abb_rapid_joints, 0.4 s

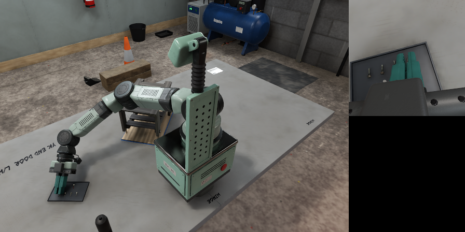R joints -14 99 64 67 -27 45 -92, 293 491 782, -55 55 -62, 71 71 0, 6. Camera -491 473 1644, 63 -48 -61, -62 -79 -2
MoveAbsJ [-13.6,98.7,64.1,67.2,-26.8,45.1,-91.6], vmax, fine, tool0;
g_MoveTo 6.0;

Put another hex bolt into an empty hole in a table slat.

MoveAbsJ [-10.8,94.1,63.4,73.3,-26.6,44.0,-88.9], vmax, fine, tool0;
g_MoveTo 0.0;
